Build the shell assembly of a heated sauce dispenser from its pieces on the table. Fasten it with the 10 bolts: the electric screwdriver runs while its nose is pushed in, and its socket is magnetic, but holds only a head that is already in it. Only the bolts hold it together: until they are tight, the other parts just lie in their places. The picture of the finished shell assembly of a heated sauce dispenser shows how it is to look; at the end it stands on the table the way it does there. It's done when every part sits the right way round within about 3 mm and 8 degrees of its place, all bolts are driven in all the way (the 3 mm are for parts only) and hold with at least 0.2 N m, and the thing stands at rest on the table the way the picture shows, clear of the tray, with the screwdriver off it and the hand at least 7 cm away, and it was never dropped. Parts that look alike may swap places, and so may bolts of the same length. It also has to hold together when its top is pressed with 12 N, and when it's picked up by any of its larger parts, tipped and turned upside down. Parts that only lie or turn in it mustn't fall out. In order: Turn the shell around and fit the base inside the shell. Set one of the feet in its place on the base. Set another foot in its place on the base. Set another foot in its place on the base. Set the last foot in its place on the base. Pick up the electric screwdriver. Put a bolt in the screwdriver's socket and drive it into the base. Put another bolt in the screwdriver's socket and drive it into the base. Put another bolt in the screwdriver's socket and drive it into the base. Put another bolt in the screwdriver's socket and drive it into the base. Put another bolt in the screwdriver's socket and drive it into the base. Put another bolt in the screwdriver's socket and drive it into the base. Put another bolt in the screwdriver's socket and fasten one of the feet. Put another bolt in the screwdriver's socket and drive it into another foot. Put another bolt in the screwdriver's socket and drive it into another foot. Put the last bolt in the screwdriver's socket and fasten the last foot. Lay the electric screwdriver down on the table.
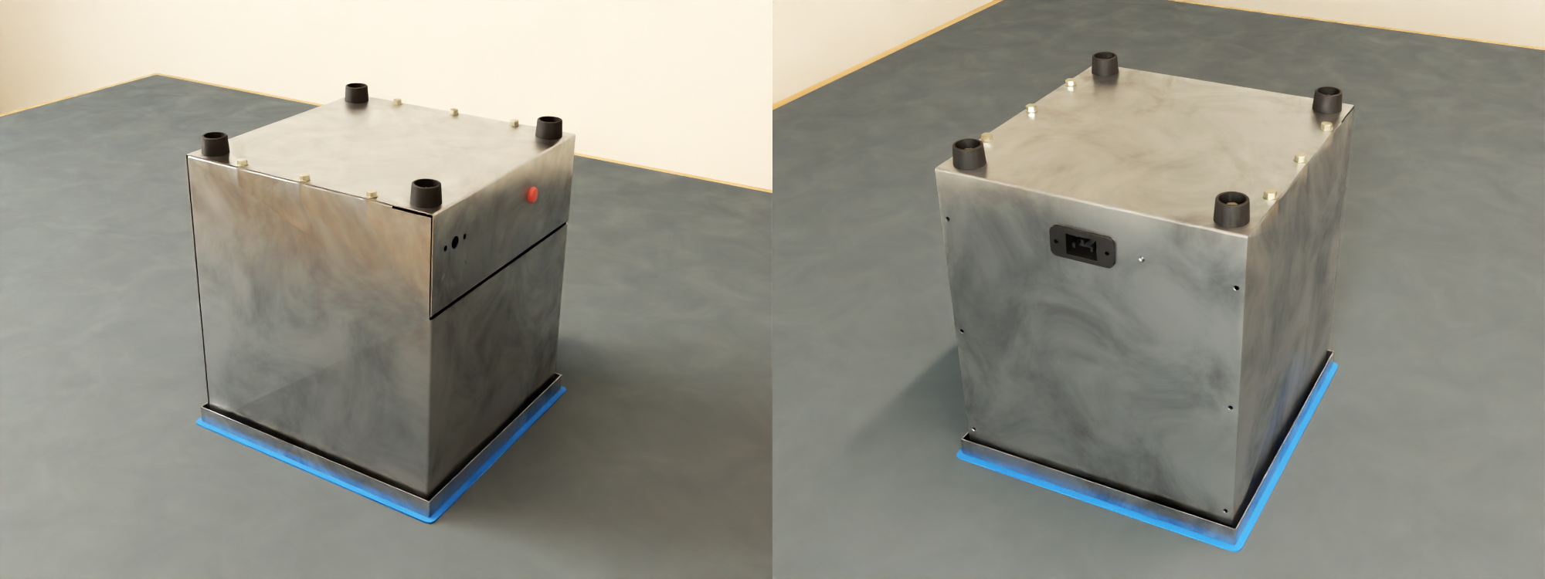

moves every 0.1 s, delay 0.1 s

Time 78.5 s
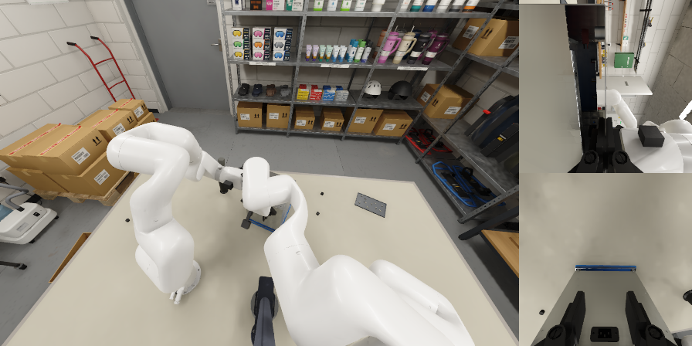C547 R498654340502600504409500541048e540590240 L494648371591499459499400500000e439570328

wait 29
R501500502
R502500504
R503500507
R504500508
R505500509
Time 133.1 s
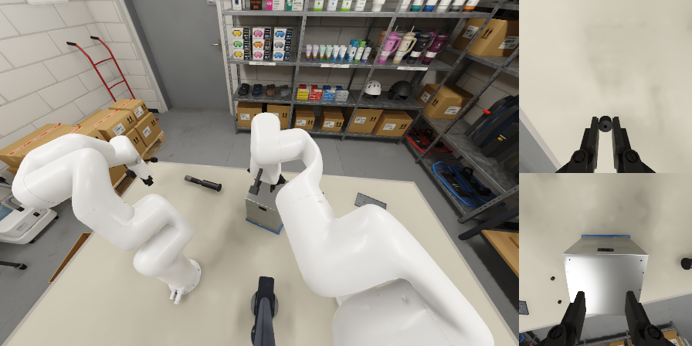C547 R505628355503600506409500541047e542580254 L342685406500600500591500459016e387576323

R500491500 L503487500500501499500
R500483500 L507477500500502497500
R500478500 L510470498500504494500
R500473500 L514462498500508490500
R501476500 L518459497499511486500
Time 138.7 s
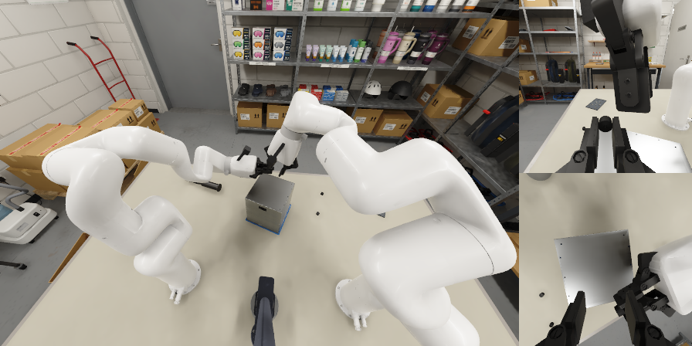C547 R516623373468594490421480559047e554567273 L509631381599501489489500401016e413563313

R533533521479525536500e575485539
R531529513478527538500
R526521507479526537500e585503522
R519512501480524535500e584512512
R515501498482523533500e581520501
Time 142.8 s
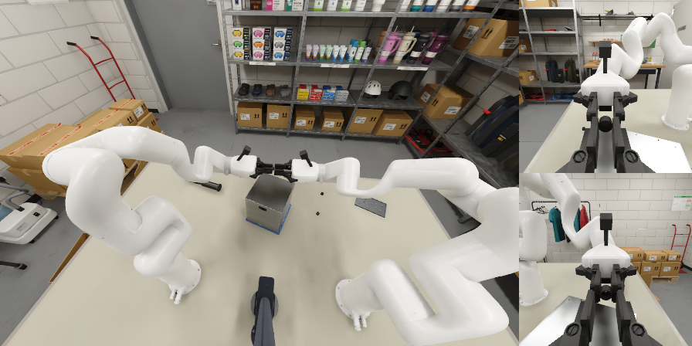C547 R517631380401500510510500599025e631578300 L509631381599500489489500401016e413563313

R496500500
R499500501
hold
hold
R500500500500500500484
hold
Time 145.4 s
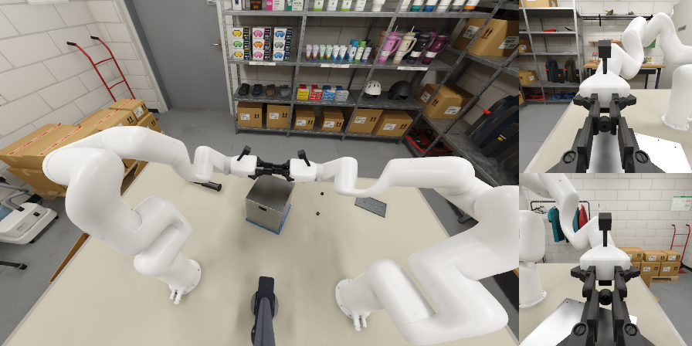C547 R516631380401500511511500599015e630579301 L509631381599500489489500401030e413563313

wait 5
L497500500
L494500500
L488500501
L483500502
L480500503
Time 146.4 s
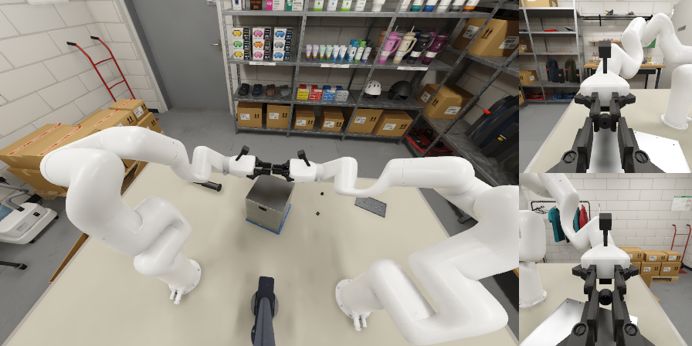C547 R515631380401500510510500599015e630579301 L507631381599500489489500401030e414562312

L481500502
L485499502
L490500501
L495500500
hold
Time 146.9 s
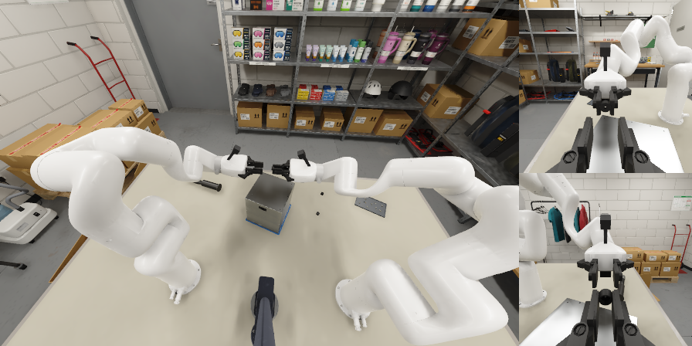C547 R516631380401500510510500599015e630579301 L499631382599501489489500401030e414562310

hold
hold
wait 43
R500499500 L498499501
R500497500500500498500 L493498502
R501494500500500494500 L485496504
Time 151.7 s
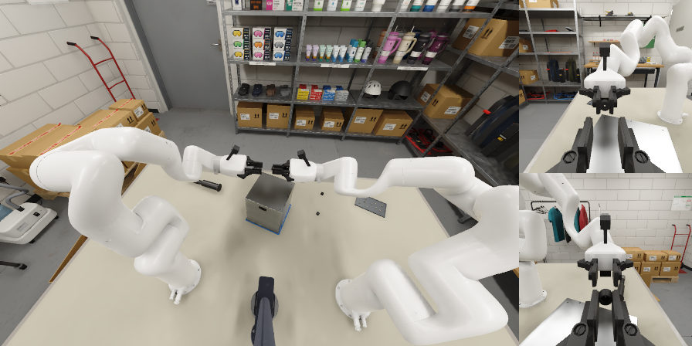C547 R516631380401500510510500599015e630579301 L498631382599500489489500401030e414562310

R502491500499500490500 L475493506e502499494
R503491499499500487500 L466488509499500501500
R504492499499500484500 L459485511497500504500
R505495499499500483500 L457482511494501507500e535498495
R506497500498499482500 L454481512492500509500
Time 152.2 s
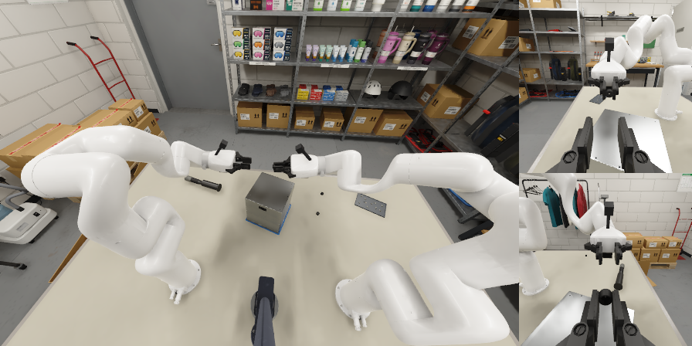C547 R517627380402519511511499599015e623570292 L484626386599503490490498401030e421561307

R507501500498499482500 L451482512490499511500
R509502500499499481500 L452485511489499513500
R510504499499499481500 L449489511488498514500
R510505500498500481500 L448492509488498514500
R510506499498500481500 L447495508489497515500
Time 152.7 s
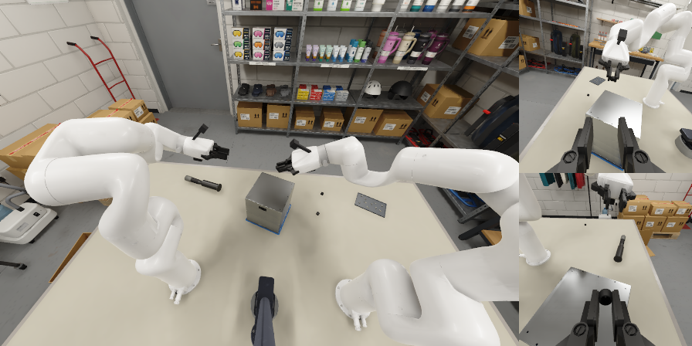C547 R521627380414550509509498600015e613564282 L459619392597521490495479402030e425561307

R510506498498499481500 L447497507489496515500
R512505500498500482500 L448499506489496515500
R511506499498499482500 L448501505489495514500e467504497
R510507500499499481500 L449501504490495514500
R511506500498499481500 L448501502490494515500
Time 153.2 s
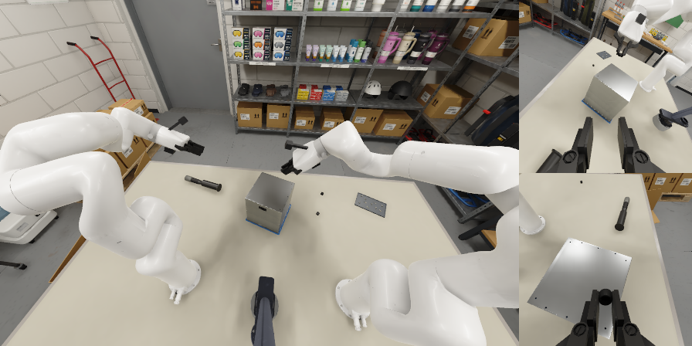C547 R527631379434575507509499600015e605562279 L432618395590543491510460409030e410562306

R510506499498499481500 L449501499490493515500
R510506499498500482500 L449501495491493514500
R510507499498500481500 L447501491491492514500
R510507500498500481500 L450501488491492514500
R508507500498499481500 L450500485492492515500
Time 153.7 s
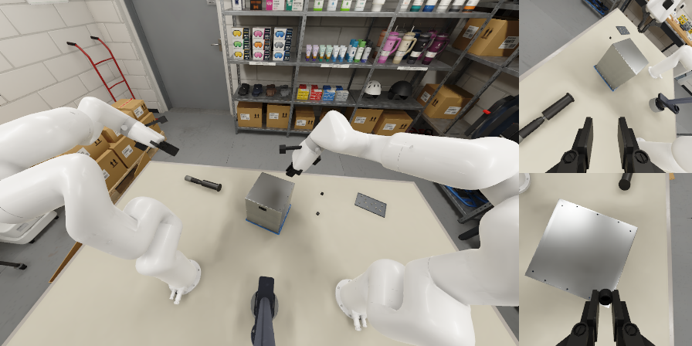C547 R532634379462593504508499600015e598560280 L404618393577563492533450420030e402564305

R507509499498499481500 L450501482492491515500
R506510500498499483500 L452501480492491514500
R504511500498499485500 L451503479493490514500
R503511499498499488500 L451505479494490514500e501499494
R502509499499500492500 L453509478494489514500
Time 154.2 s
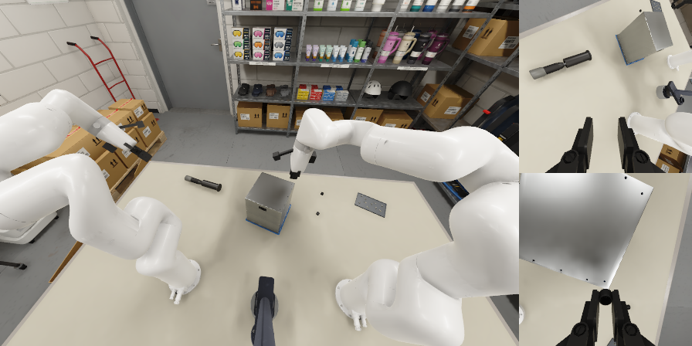C547 R536639379492600500506500600015e588560284 L379619384561579494558451435030e402563304

R501506500500500496500 L457515478494489514500
L459521478495489514500
L462527478495489514500
L467534478496488514500
L472539480497488514500
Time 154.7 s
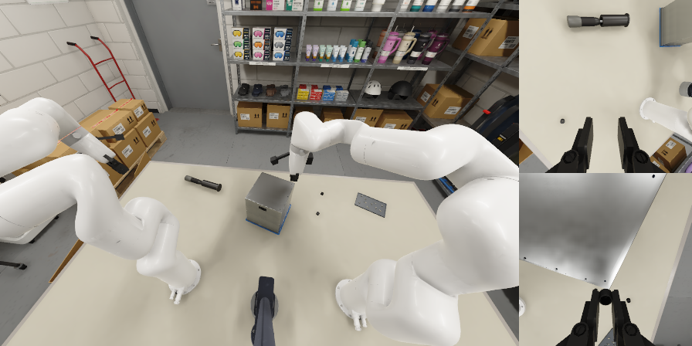C547 R536641379500600500505500600015e586560286 L356628372541591496580462454030e406562302

L476543481498487514500
L478547481498487514500
L481546483499487514500
L482548483499487514500
L483548483500487514500
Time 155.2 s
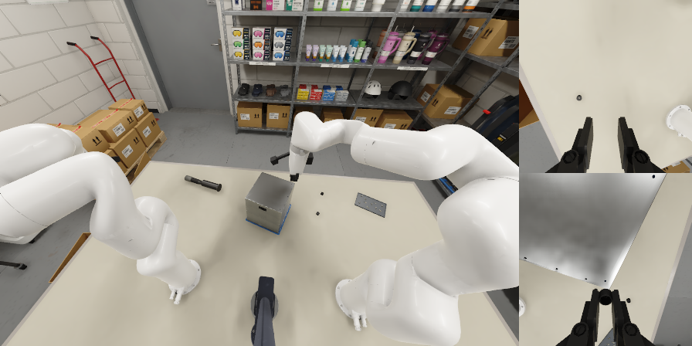C547 R536641379500600500506500600015e586560286 L343649362520598498595480475030e414561302

L485548485500489512500
L486548486501492510500
L489549489501494507500
L492544491e471505492
L495536495500499502500
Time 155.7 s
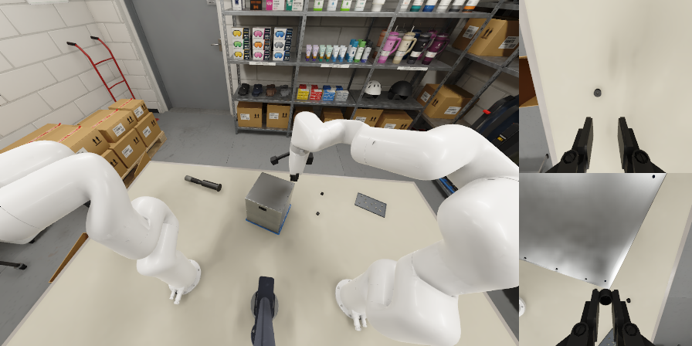C547 R536641379500600500506500600015e586560286 L334674354502600500600498493030e409561301

L497526497
L499515500
L501508500
hold
L501500501
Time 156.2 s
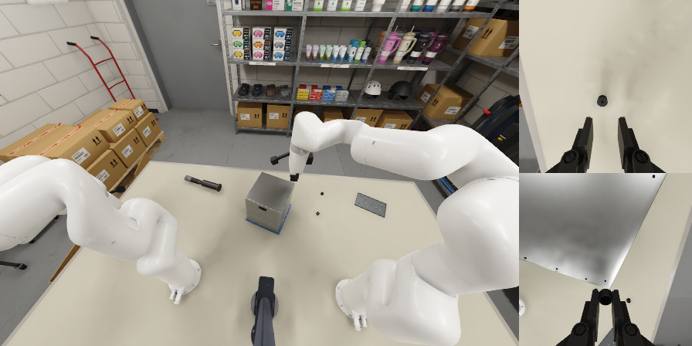C547 R536641379500600500506500600015e586560286 L333685353501600499600499494030e399564299

hold
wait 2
R500501500 L500500500
R500503500
R500505499
R500509499
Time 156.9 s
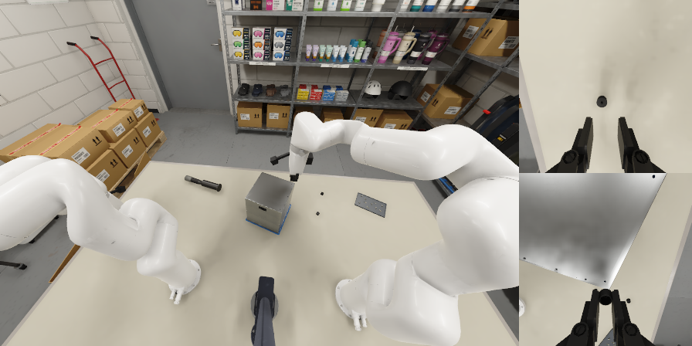C547 R536642379500600500505500600015e586560286 L333685353500600500600500494030e399564299

R500511500
R500512500
R500511500
R500510500
R500506500
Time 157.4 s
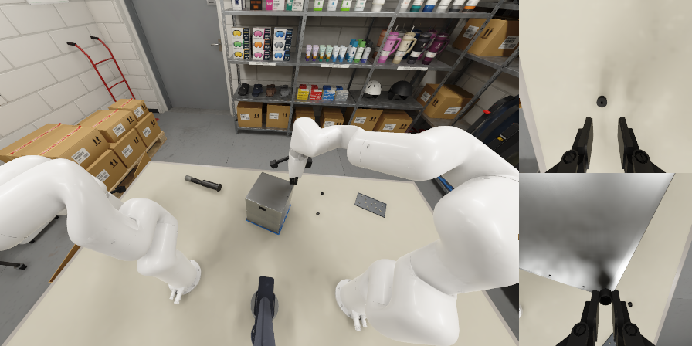C547 R536647379500600500506500600015e584560287 L333685353500600500600500494030e399564299

R500503501
R500502500500500500515
R500501500
hold
hold
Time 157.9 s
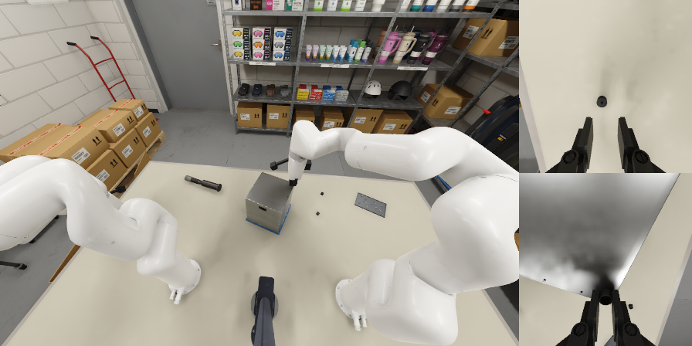C547 R536649379500600500506500600017e584560287 L333685353500600500600500494030e399564299

hold
hold
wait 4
R500499500
R500495500
R500491500
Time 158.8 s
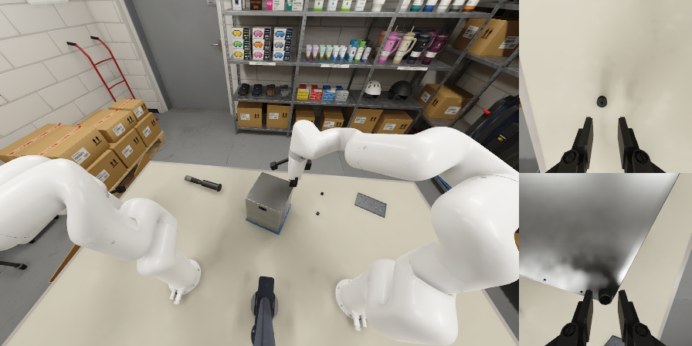C547 R536649379500600500506500600030e584560287 L333685353500600500600500494030e399564299

R500486500
R500485500
R500484500
R500489499
R500494500
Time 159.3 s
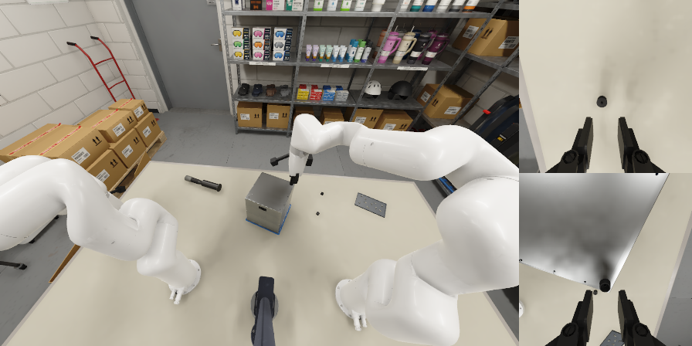C547 R536643379500600500505500600030e586560286 L333685353500600500600500494030e399564299

R500498500
hold
hold
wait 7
L500503501
L499506502
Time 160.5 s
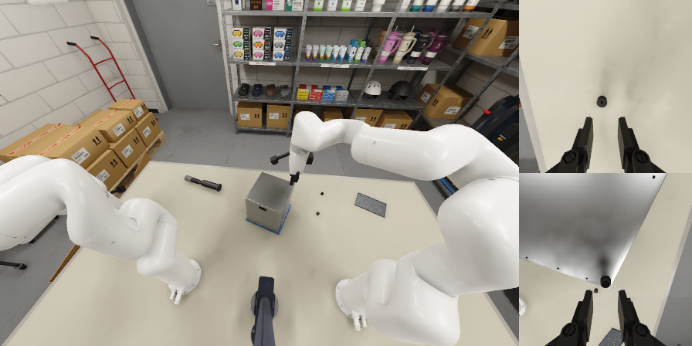C547 R536641379500600500506500600030e586560286 L333685353500600500600500494030e399564299

L498511503
L497514504
L499517503
L498516503e483508497
L498514502
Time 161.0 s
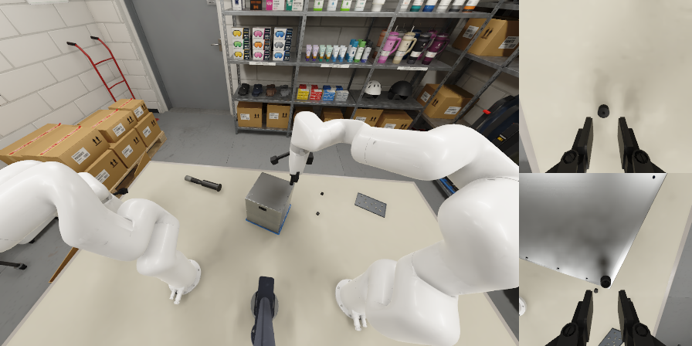C547 R536641379500600500506500600030e586560286 L332691354501600499600499494030e393566298

L499510501
L500506501
L501504500
hold
hold
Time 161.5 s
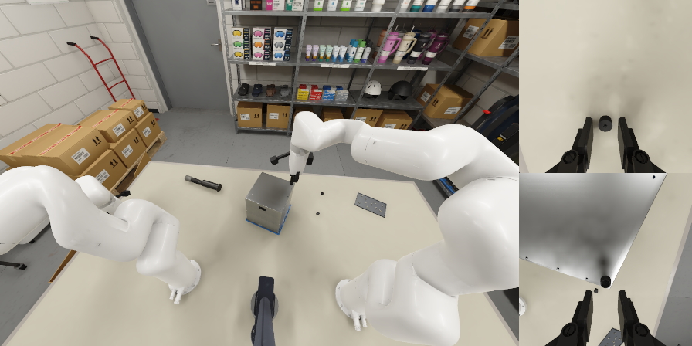C547 R536641379500600500506500600030e586560286 L332696355500600500600500494030e388569298

hold
L499500500500500501479
hold
L500500500500500500500
hold
hold
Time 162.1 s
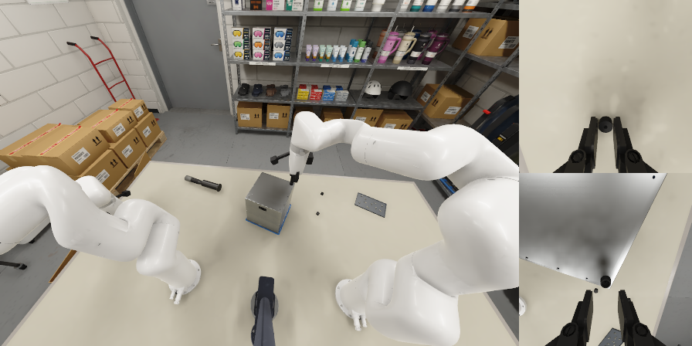C547 R536641379500600500506500600030e586560286 L332696355500600500600500494016e388569298

hold
hold
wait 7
L500498500
L500495500
L500490500
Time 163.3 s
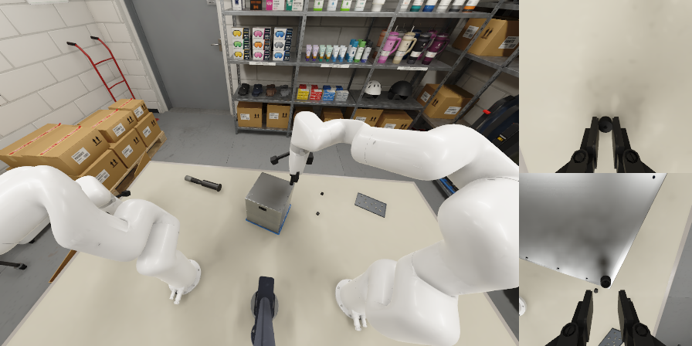C547 R536641379500600500506500600030e586560286 L332696355500600500600500494016e388569298

L500486500
L500482500
L500481500
L500483500
L500488500
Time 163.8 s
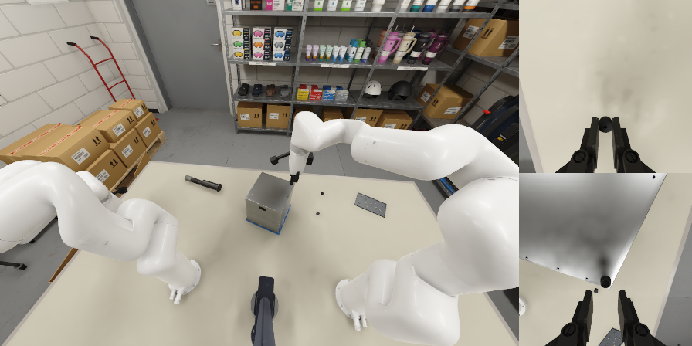C547 R536641379500600500506500600030e586560286 L332689355500600500600500494016e394565298

L500493501
L500497500
hold
hold
hold
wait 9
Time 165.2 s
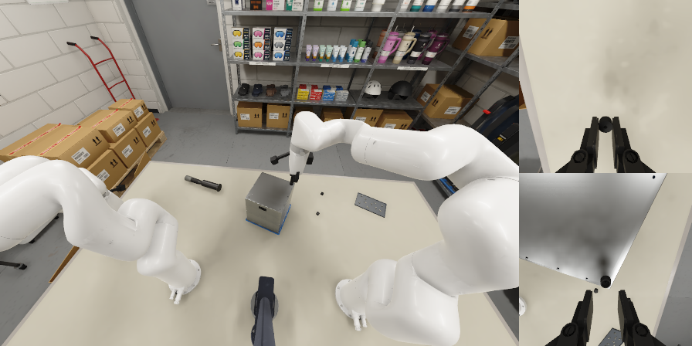C547 R536641379500600500506500600030e586560286 L332685355500600500600500494016e397564298

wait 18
R500500500500500500496 L500499500
R501496500 L501495501
R501491500500500501500 L502488502
R502486500501500504500 L504478504500502498500
R503485499501500508500 L507468506500504496500
R504487499501501512500 L511460509500509492500
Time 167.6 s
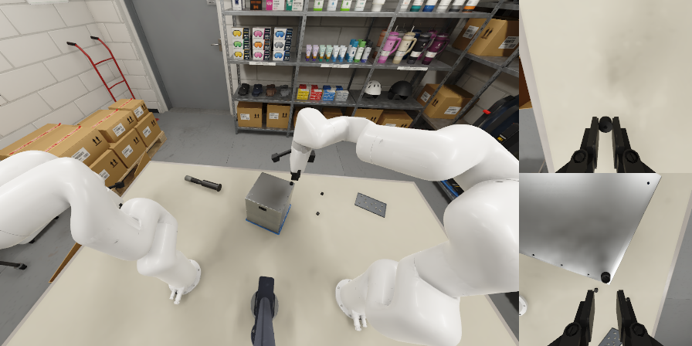C547 R537637378496600501505500600026e587560285 L333679356501600500600499492016e401563299

R503491500501501515500 L515455512500513487500
R503495499501501518500e525502489 L517452513500516483500
R503498499502501519500 L520453514501518480500
R503499499502501520500 L521452515503520479500e475506494
R501500499502500520500 L521453514504519478500
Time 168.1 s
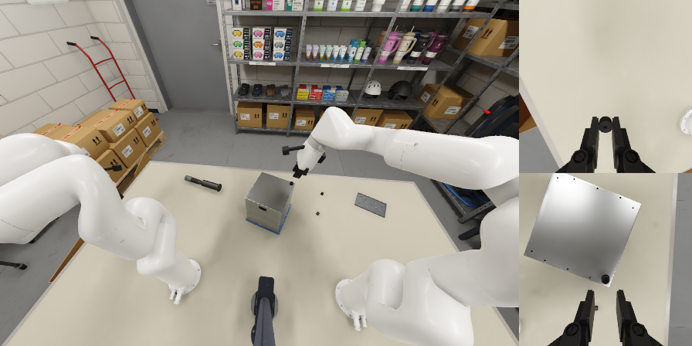C547 R539634378468595503507499600026e599560279 L341656362525597498591476467016e406562301

R501499500502501521500 L521452514505519478500
R499500500502500520500 L523455516506519478500
R495499500502500520500 L525458516507518477500
R495498501502501520500 L528460517508517477500
R494499500502501520500e524508502 L532463519510517477500
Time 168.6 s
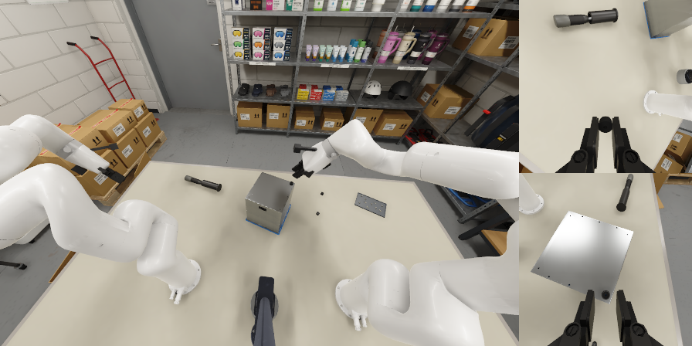C547 R537633378437578506508499600026e609563276 L353632370557582495562453437016e391567299

R494499500502501520500 L536468521511516478500
R494499501502501520500 L541475521512515477500e476516503
R493498501502501521500 L545482521513513477500
R494499501502500520500 L547489522515512476500
R494498500502500520500 L547492522516510477500
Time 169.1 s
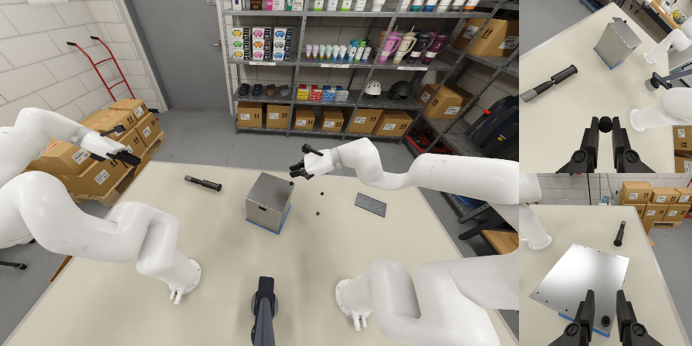C547 R534632378414550509510499600026e621568279 L373619381582556492524453415016e379574301

R494497501502501520500 L547496520516509478500
R495498501502501520500 L549496520516507478500
R493498500502500520500 L551497519517506477500
R493498501501500519500 L550497517517505477500
R491498501501500516500 L551498513517503479500e488512499
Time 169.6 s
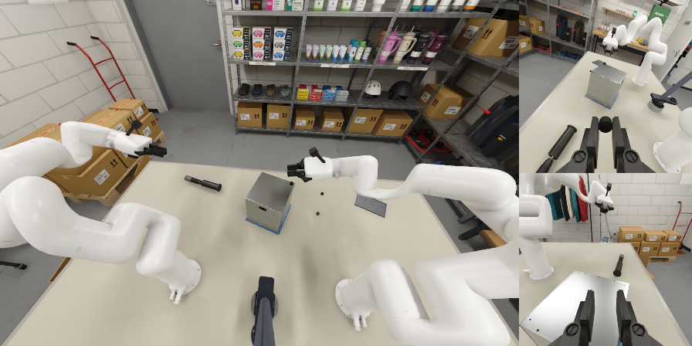C547 R531631379402517510510499599026e636579287 L398616391597524490496477403016e373579302

R490499501501501513500 L552499510515502482500
R490499501501501509500 L551500506511500486500
R493500501 L553500503507500490500
R495499500500500502500 L552501500504499495500
L555501497
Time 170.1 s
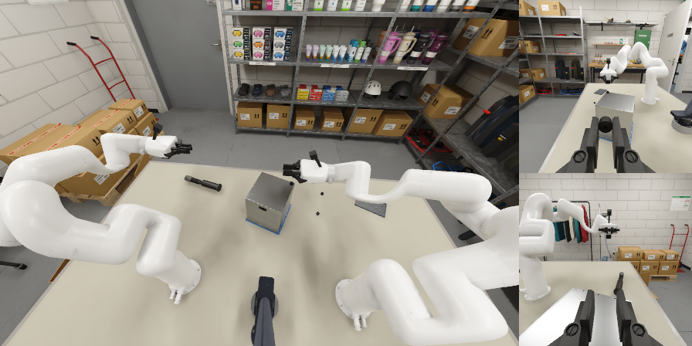C547 R526631379401501511511500599026e644589295 L424616395599500489489499401016e370582302

L553501495
L553502494
L551504493
L552505492
L551508491
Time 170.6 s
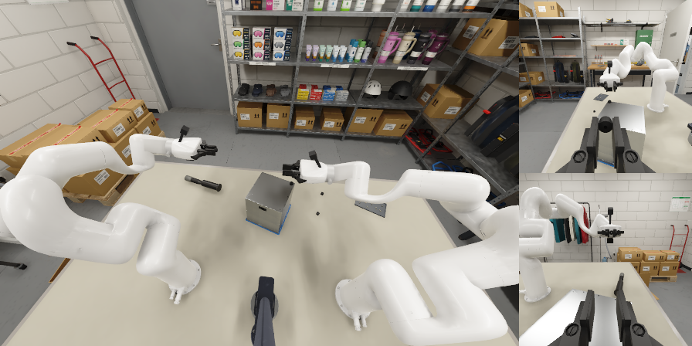C547 R526631379401500511511501599026e644590296 L452616393599500489489500401016e377576302

L551511491
L551514489
L549516488
L550518487e510496514
L549518487
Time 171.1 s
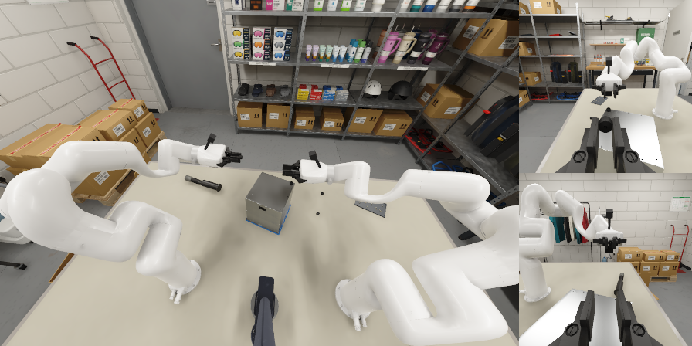C547 R526631379401500511511501599026e644590296 L478623388599500489489500401016e382573306

L549517488
L548515489
L546512490
L539509491e513499519
L528505495
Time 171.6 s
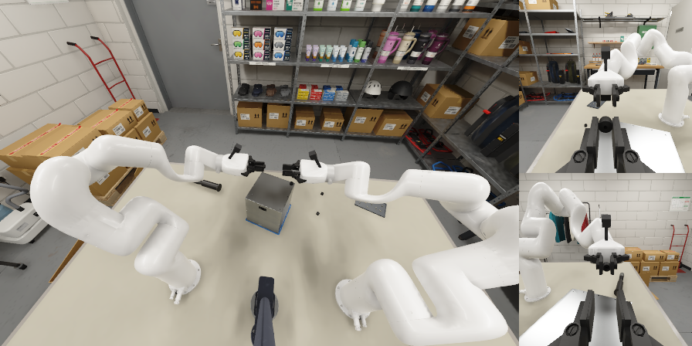C547 R526631379401500511511501599026e644590296 L502630382599500489489500401016e387573317

L520503496
L510501500
hold
hold
hold
